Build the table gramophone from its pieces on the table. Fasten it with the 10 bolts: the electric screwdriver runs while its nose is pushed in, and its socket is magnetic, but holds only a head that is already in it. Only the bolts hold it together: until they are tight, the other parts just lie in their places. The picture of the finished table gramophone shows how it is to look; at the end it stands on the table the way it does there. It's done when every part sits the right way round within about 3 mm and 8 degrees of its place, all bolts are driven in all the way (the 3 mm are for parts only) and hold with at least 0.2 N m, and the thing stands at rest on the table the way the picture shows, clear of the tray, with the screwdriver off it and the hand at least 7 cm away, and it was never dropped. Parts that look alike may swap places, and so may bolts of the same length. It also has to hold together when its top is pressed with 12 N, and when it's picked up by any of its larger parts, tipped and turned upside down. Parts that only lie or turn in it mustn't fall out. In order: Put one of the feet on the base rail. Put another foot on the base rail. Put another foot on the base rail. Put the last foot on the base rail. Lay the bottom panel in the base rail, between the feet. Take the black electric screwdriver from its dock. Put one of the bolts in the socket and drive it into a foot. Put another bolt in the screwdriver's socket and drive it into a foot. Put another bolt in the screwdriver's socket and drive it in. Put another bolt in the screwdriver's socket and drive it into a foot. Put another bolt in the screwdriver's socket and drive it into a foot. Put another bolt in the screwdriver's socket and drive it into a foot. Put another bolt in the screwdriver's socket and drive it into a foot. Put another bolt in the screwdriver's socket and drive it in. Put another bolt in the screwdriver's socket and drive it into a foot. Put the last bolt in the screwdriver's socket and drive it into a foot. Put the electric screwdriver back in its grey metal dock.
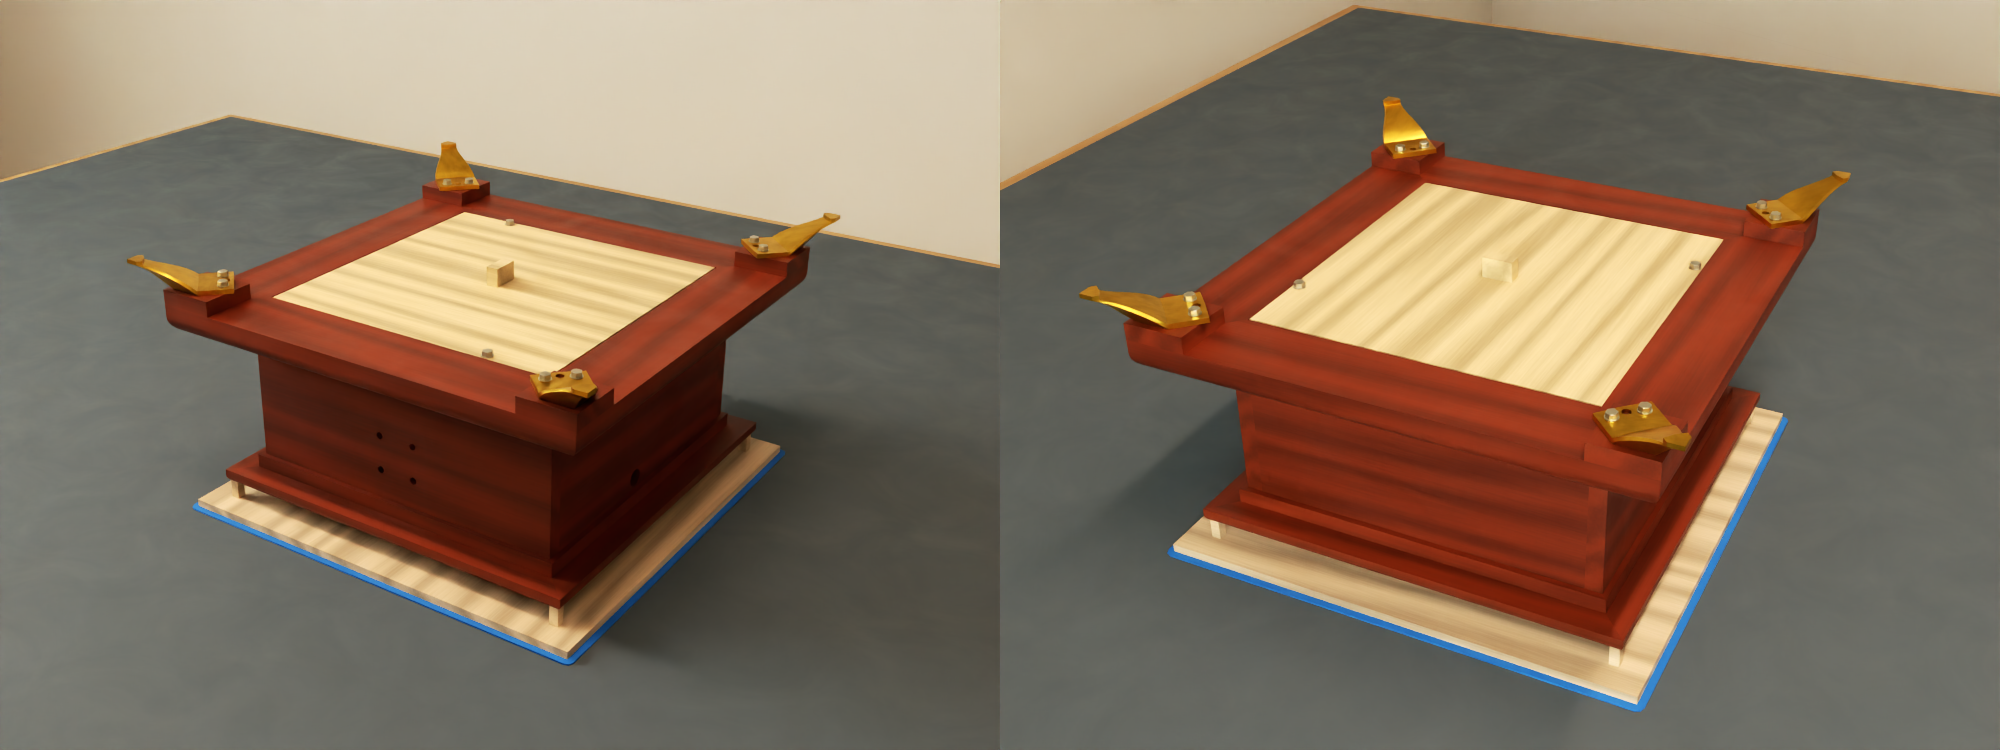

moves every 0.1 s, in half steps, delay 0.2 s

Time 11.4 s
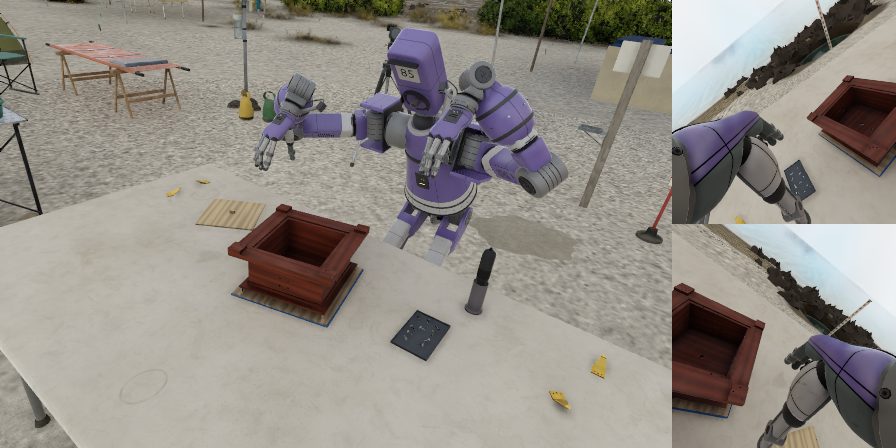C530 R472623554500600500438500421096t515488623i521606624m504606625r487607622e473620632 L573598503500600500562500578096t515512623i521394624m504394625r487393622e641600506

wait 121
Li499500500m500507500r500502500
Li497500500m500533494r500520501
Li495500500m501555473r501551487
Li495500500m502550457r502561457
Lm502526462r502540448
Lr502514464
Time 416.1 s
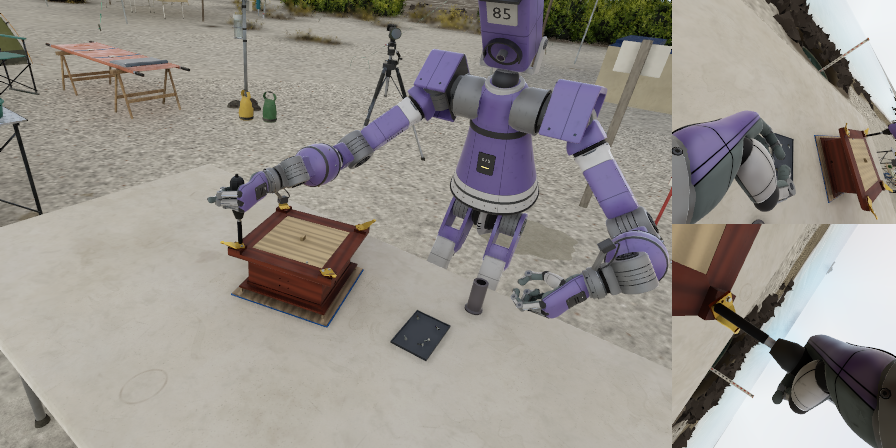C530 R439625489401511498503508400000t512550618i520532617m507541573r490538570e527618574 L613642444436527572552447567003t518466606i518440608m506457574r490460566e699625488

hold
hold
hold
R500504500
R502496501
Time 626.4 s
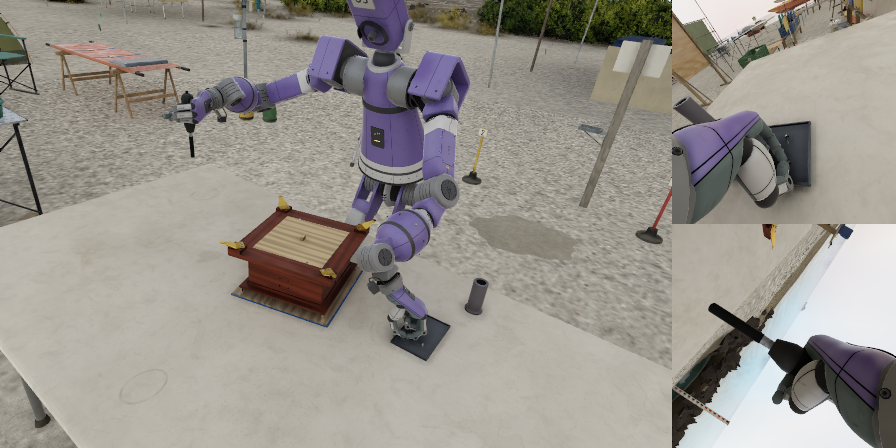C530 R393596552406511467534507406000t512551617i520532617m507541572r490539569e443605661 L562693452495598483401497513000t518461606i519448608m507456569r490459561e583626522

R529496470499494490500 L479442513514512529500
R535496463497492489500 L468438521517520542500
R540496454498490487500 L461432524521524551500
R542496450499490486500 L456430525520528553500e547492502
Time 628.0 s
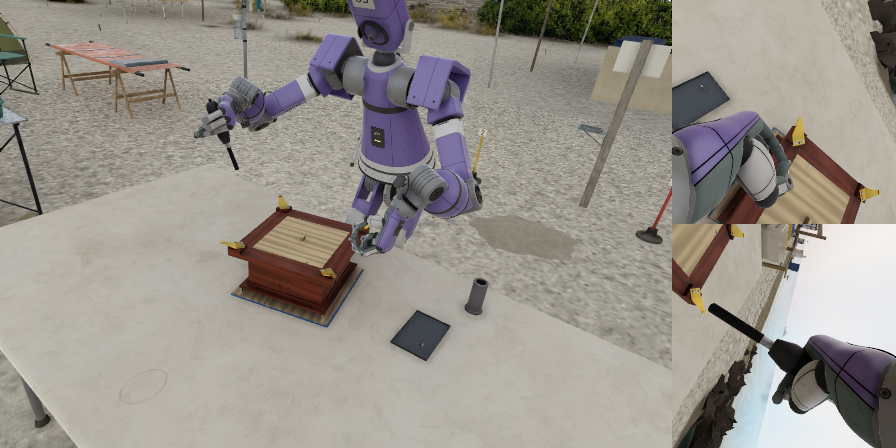C530 R426595515426536443556485418000t512551617i520532617m507541572r490539569e443612627 L521638477413538532491424565000t518461606i519448608m507456569r490459561e603632532

R544496451499488486500 L419476548448520530500
R545496450498490487500 L420476551445520528500t500498499
R545496450496490486500 L424474553441518526500
R545496450497490485500 L429474547450516522500
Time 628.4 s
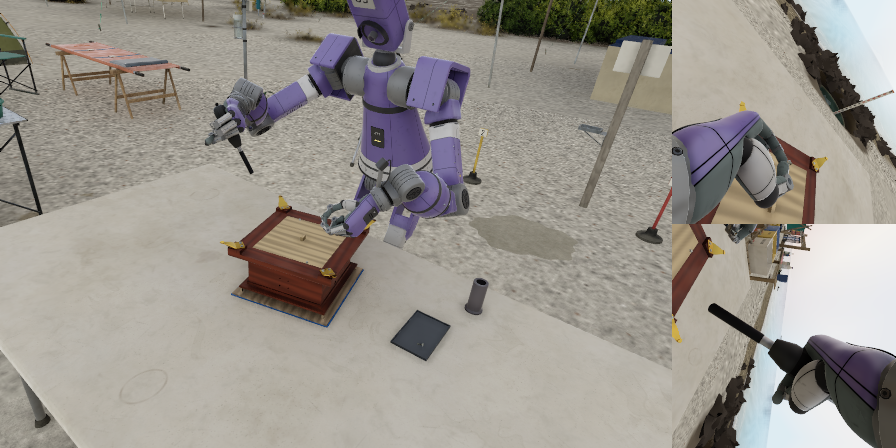C530 R435594505434542438559478423000t512551617i520532617m507541572r490539569e446612617 L505631486411529536517448584000t518461606i519448608m507456568r490459561e598639541

R542496455499490486500 L442474534466512515500
R536496461497490489500 L451474521478506510500
R530498468498492492500 L458474513487504506500
R523496476500494493500 L463474509494502503500
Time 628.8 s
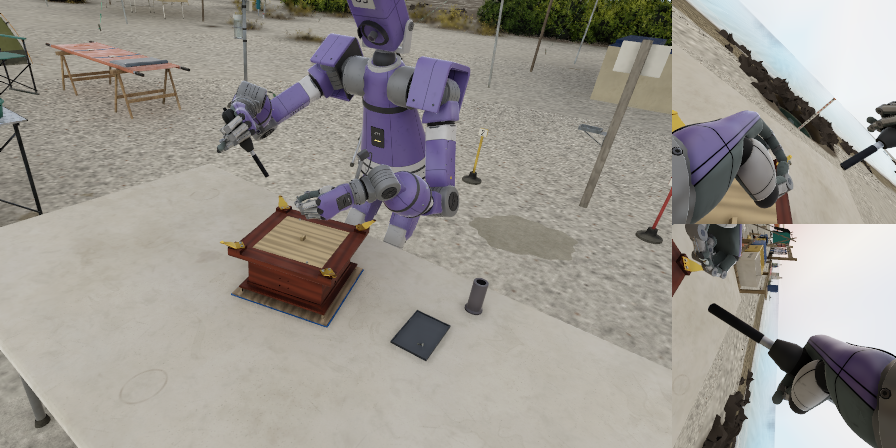C530 R445594494443547432562470427000t512551617i520532617m507541572r490539569e450612607 L489625496411528536534487593000t517461606i519448608m507456568r490459561e592642545

R514496483500496493500 L472478505
R509498489 L484488504
hold
R502498501 L500498500
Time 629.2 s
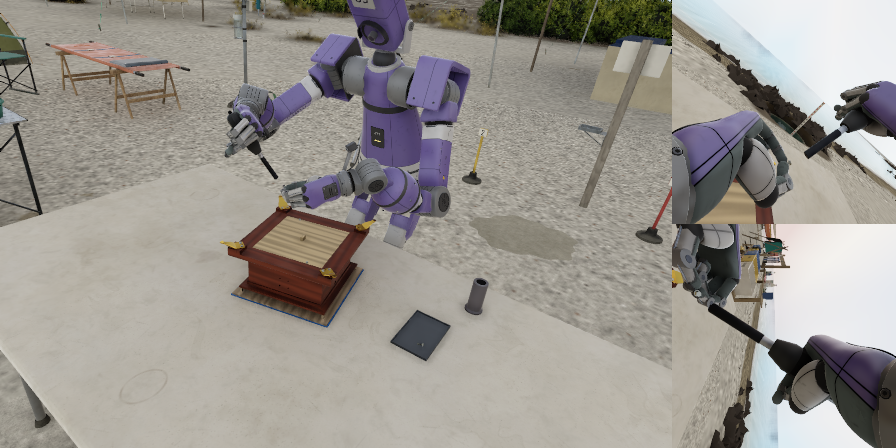C530 R451594487450549429564466431000t512551617i520532617m507541572r490539569e452611602 L481620499411527536537497593000t517461606i519448608m507456568r490459561e585642544

hold
hold
hold
hold
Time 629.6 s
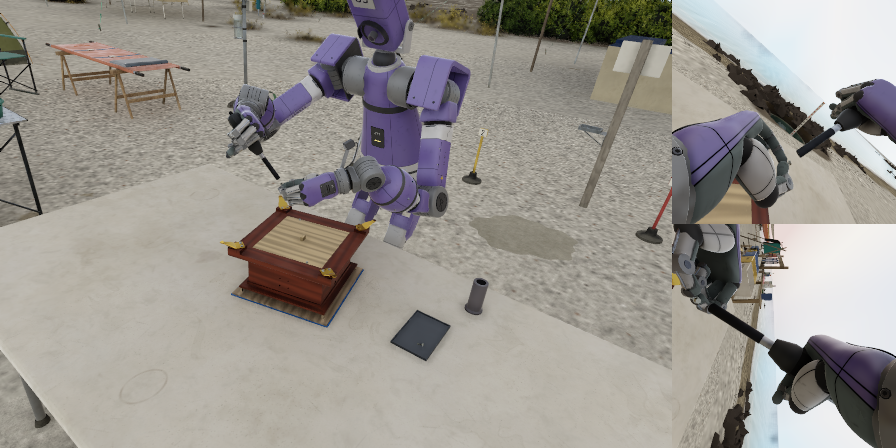C530 R452594486451549428564465432000t512551617i520532617m507541572r490539569e452611601 L479619499411527536537497593000t517461606i519448608m507456568r490459561e584642544

Li501502498
hold
hold
Li500502499
hold
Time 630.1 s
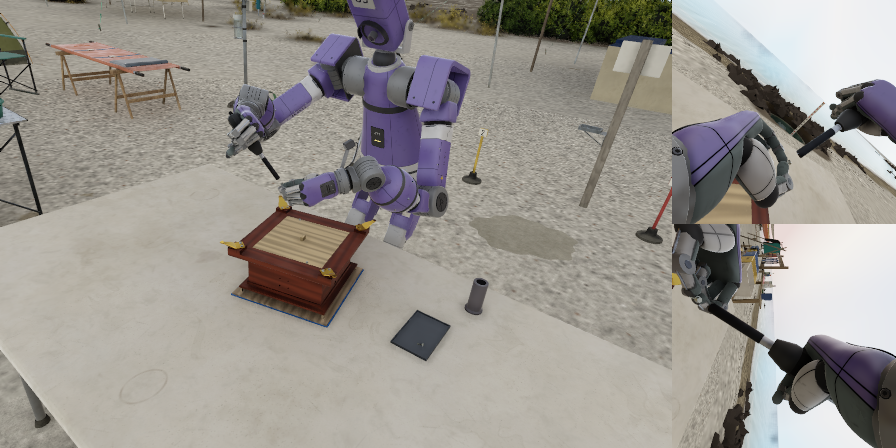C530 R452594486451549428564465432000t512551617i520532617m507541572r490539569e452611601 L479619499411527536537497593000t517461606i520448607m507456568r490459561e584642544

hold
hold
hold
hold
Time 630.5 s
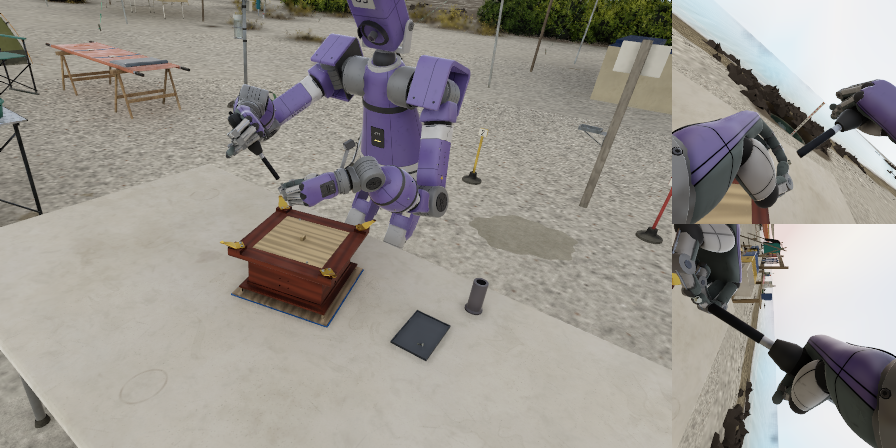C530 R452594486451549428564465432000t512551617i520532617m507541572r490539569e452611601 L479619499411527536537497593000t517461606i519448608m507456568r490459561e584642544

L500500500
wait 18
L500500500502502501500
L500500500504508500500
L499498497509514500500
L498496496513520501500
L498498496518524501500
L499498497521528500500
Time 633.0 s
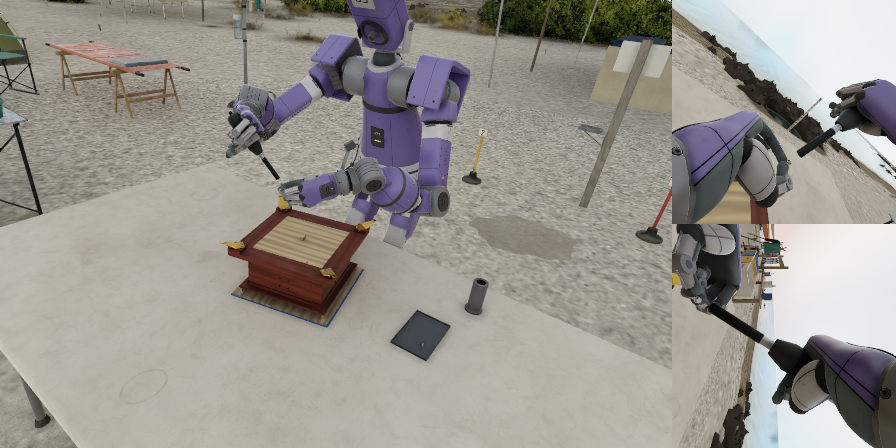C530 R452594486451549428564465432000t512551617i520532617m507541572r490539569e452611601 L479619499412526540540495591000t517461606i519448608m507456568r490459561e585641541

L499498497519528499500
L498496496518526501500
L498498499515522502500
L500498500512516500500
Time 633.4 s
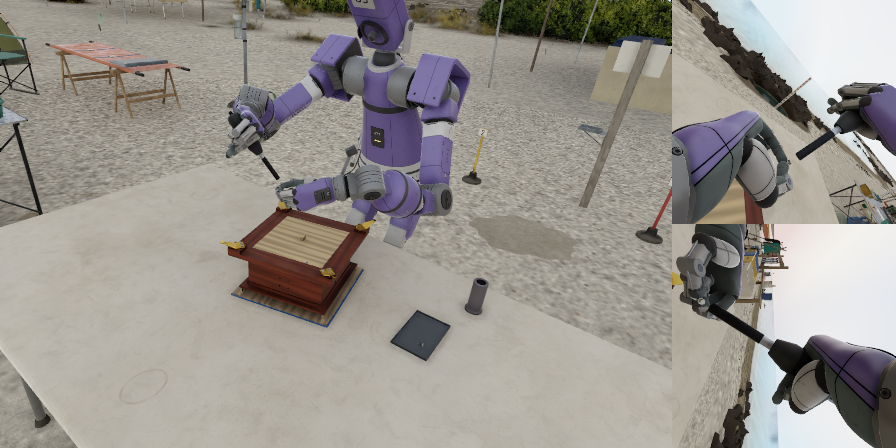C530 R452594486451549428564465432000t512551617i520532617m507541572r490539569e452611601 L479618499423518561559482579000t517461606i519448608m507457568r490459561e583636533

L500498500507510500500
hold
hold
hold
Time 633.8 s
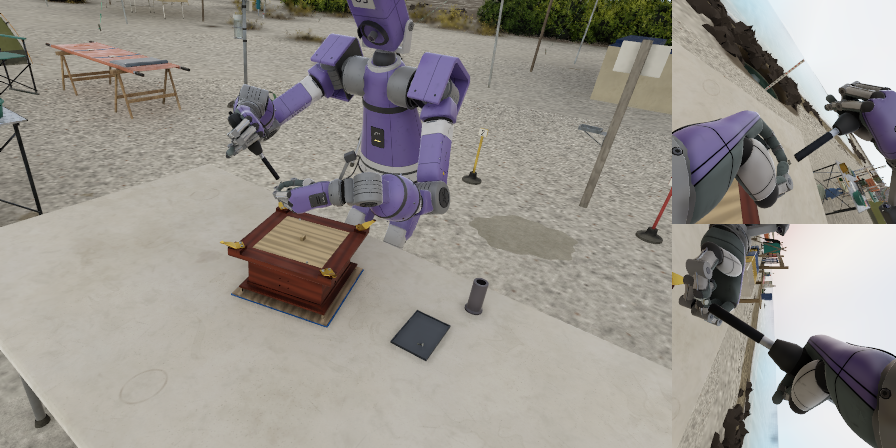C530 R452594486451549428564465432000t512551617i520532617m507541572r490539569e452611601 L479617499432511572568475569000t517461606i519448607m507457568r490459561e580633530

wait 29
L500498500
L499496502
L498494503502502501500
L496494502
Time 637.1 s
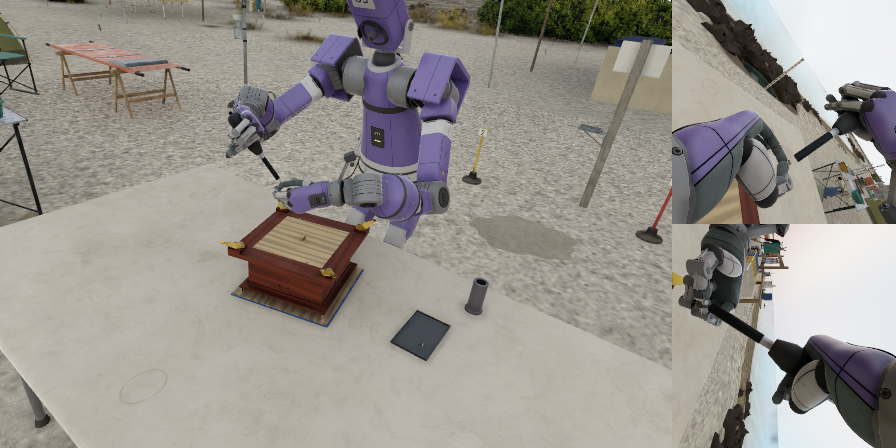C530 R452594486451549428564465432000t512551617i520532617m507541572r490539569e452611601 L479617499432511572568475569000t517461606i519448608m507457568r490459561e580633530

L496494500503502499500
L496494500
L497496501
hold
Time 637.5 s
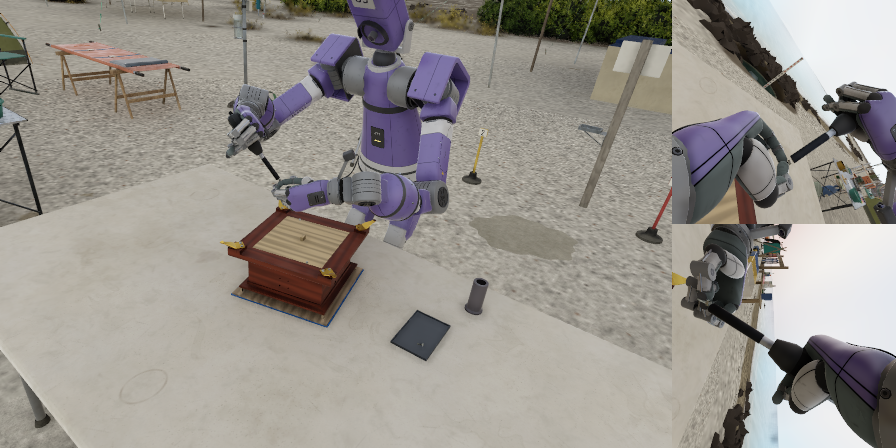C530 R452594486451549428564465432000t512551617i520532617m507541572r490539569e452611601 L478616499433510573569475567000t517461606i519448608m507457568r490459561e579632529

L498498499
L497500501
L497500501
L499500497
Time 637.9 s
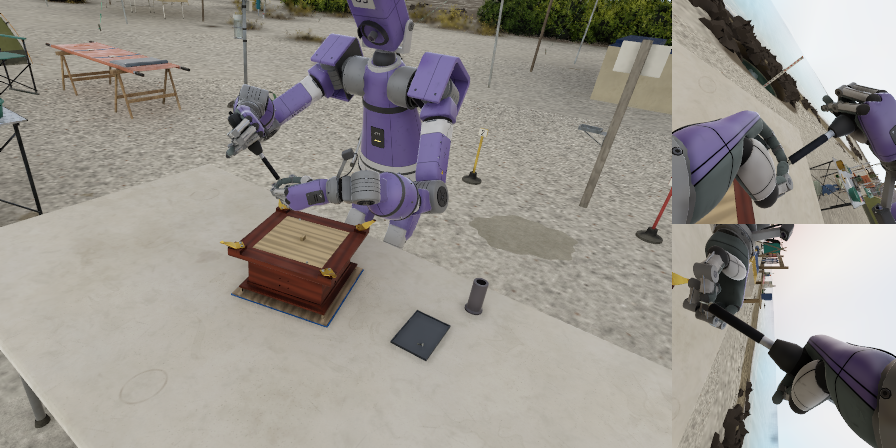C530 R452594486451549428564465432000t512551617i520532617m507541572r490539569e452611601 L478615499433510573569474567000t517461606i519448607m507457568r490459561e579632529

hold
L499500502
hold
L500500500
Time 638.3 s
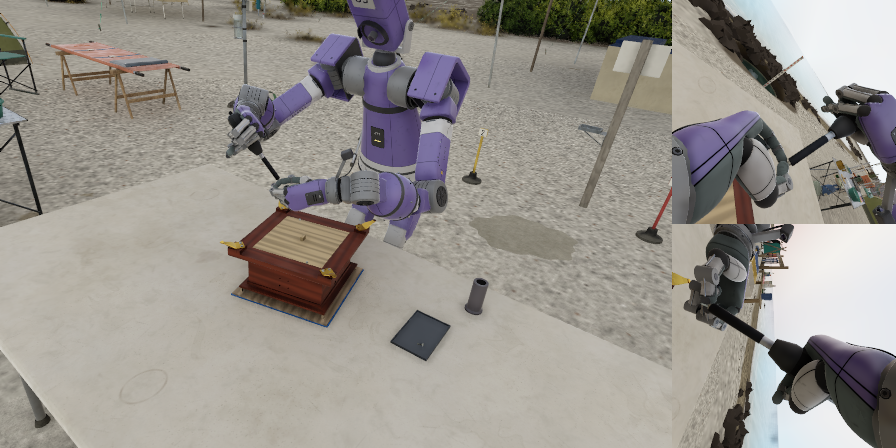C530 R452594486451549428564465432000t512551617i520532617m507541572r490539569e452611601 L477615499433510573570474567000t517461606i519448608m507457568r490459561e578632528

L501500498499500497500
L500500500502498492500
L501498503505494487500
L502496501508494482500
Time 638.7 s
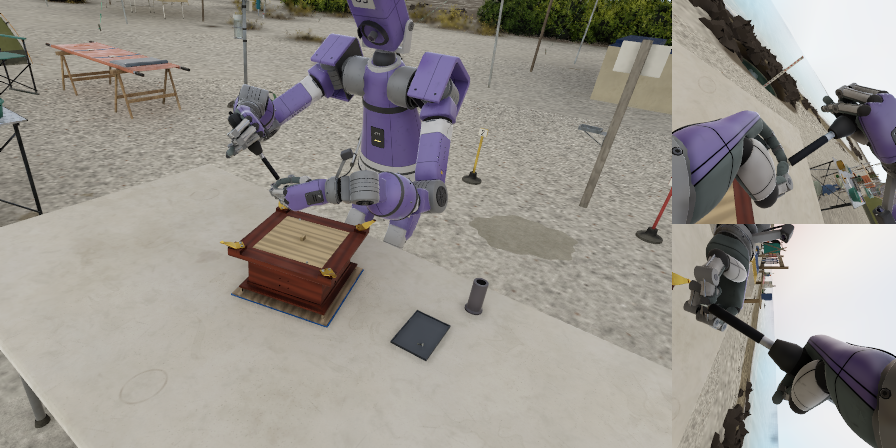C530 R452594486451549428564465432000t512551617i520532617m507541572r490539569e452611601 L477615499433511573569474567000t517461606i519448608m507457568r490459561e578632528

L502496501508494482500
L502498501506496485500t501498499
L502498501506496490500
L502498501504498493500
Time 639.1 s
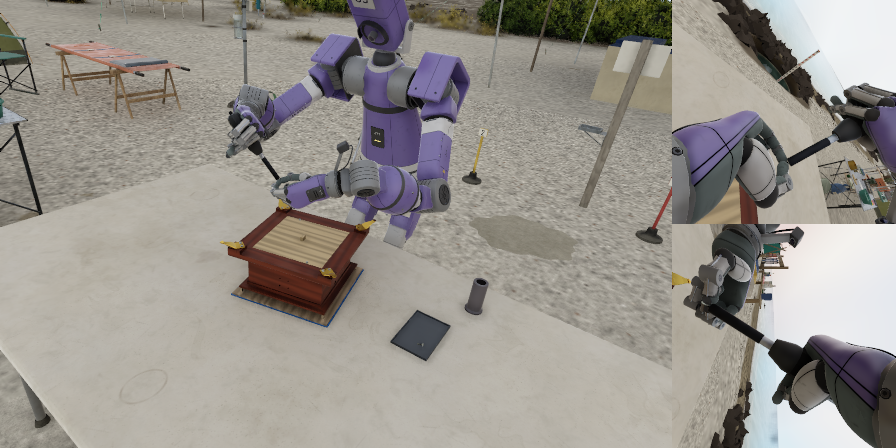C530 R452594486451549428564465432000t512551617i520532617m507541572r490539569e452611601 L477615499431515571563462568000t517461606i519448608m507457568r490459561e579630526

L503502502
L506508501
L509514500
L512516500
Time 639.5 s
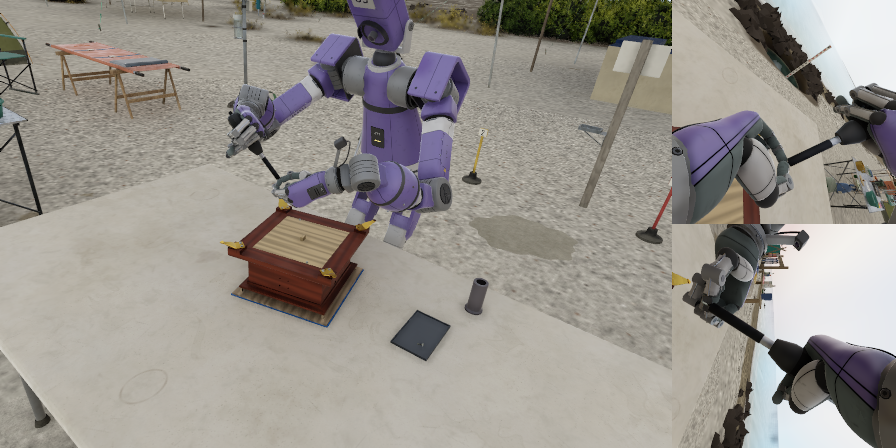C530 R452594486451550428564465432000t512551617i520532617m507541572r490539569e452611601 L478615500431516571559457568000t518461606i519448608m507457568r490459561e580629525

L511514501
L508510502
L506508501
hold
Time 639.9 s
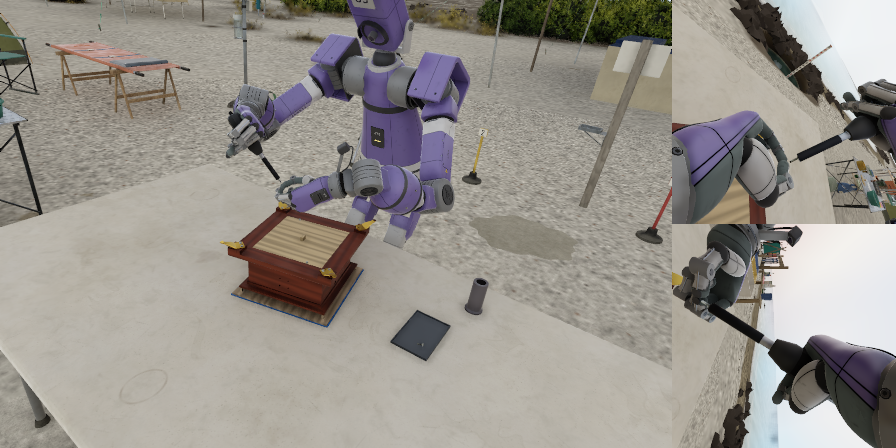C530 R452594486451549428564465432000t512551617i520532617m507541572r490539569e452611601 L480618500431517571559457568000t518460606i519449607m507457568r490459561e582630526

L500500500
hold
hold
hold
hold
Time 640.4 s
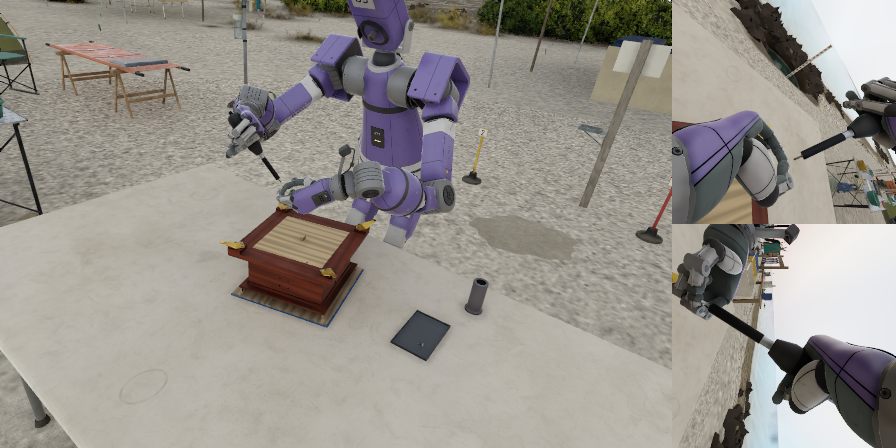C530 R452594486451549428564465432000t512551617i520532617m507541572r490539569e452611601 L481619500431517571559457568000t518460606i519449607m507457568r490459561e583630527

hold
hold
hold
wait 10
R503500502502500501500 L502500501
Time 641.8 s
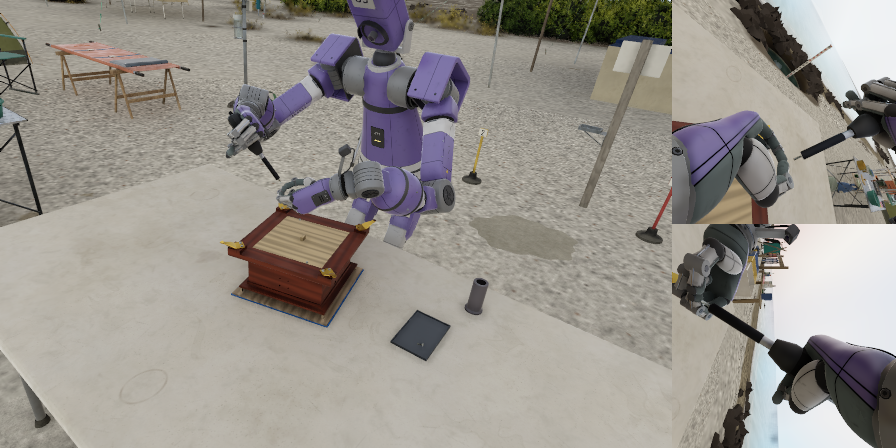C530 R452594486451549428564465432000t512551617i520532617m507541572r490539569e452611601 L481619500431517571559457568000t518460606i519449607m507457568r490459561e583630527

R518504505500496504500 L506498497t500501500i500498500m500500501r500500501
R534510508499492506500 L516494493t499504500i499494500m500501503r500501504
R557518514496488511500 L525492489t499506501i498492501m499500505r500501505
R572522516494484515500 L531492486i499493501m499500505
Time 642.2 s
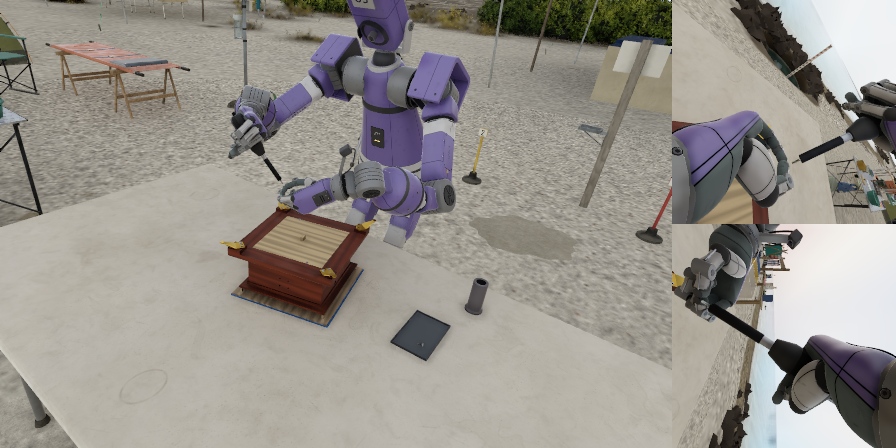C530 R453594486451548428565466432000t512551617i520532617m507541572r490539569e453611602 L481619500431517571559457568000t518460606i519449607m507457569r490459561e583630527

R582528517496482516500 L539488481m500500502
R591528518495480518500 L545484477m500500501
R593526519494480519500 L548484477
R593526519495482518500 L551482476
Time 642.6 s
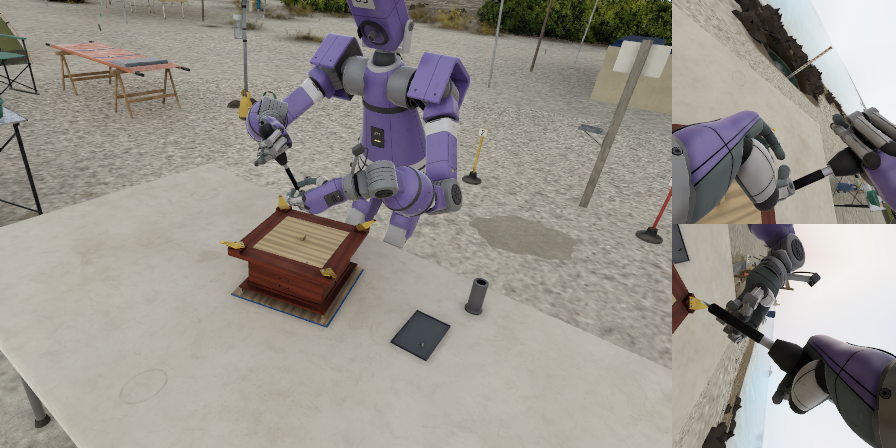C530 R470599490455539420577472443000t512551617i520532617m507541572r490539569e455617605 L489616496431517571559457568002t517466607i518440608m506457574r490460566e587629525

R593528519495480518500e524528507 L551482476
R589528518495480518500 L550484478
R590528519495480518500 L547484478
R590524519495480518500 L543486481
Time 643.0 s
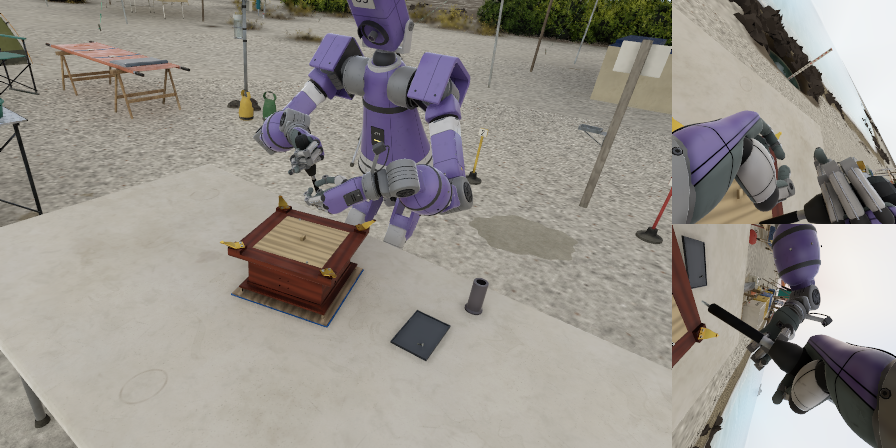C530 R491605494463528412588481457000t512551617i520532617m507541572r490539569e459623607 L500612491431517571559457568003t517466607i518440608m506457574r490460566e594627524

R592526520495480520500 L537488484
R590526519495480520500 L529490486
R589526518495480518500 L519494490
R585526516496482516500 L512496495
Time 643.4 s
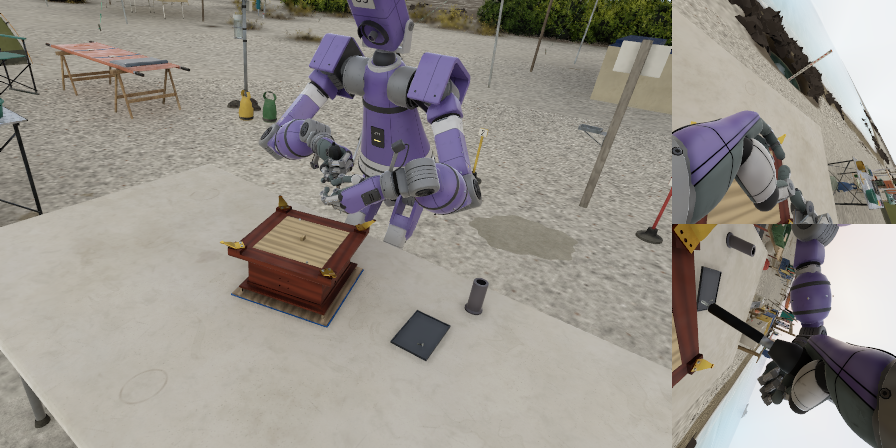C530 R508610497471520406595491469000t512551617i520532617m507541572r490539569e464627608 L508610487431517571559457568003t517466607i518440608m506457574r490460566e599625522

R572524516497484514500 L505498499
R555522513496486511500
R533524507498492508500
R512522502
